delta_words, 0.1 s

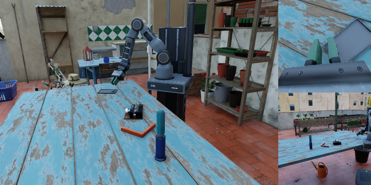R -213 431 1515, -46 64 -61, -78 4 63, 18. Base. Camera 1277, -1 32 95, 100 3 0

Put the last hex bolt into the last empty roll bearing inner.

R left 14 down 22 away 27 tipaway 1 cw 6 tipleft 2 B500500500
